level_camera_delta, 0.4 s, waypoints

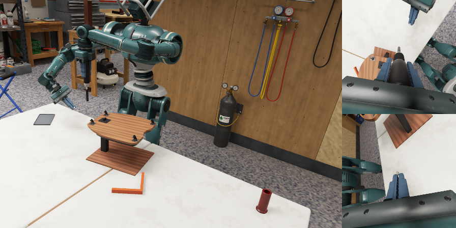R -492 647 1405, 72 69 -12, -52 42 -74, 2. L -391 422 1336, 0 100 0, 30 0 95, 35. Base. Camera 808, 4 41 91, 100 -10 0

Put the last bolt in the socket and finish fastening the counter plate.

R558471461454470495498 L483512514500511500486 B500500500
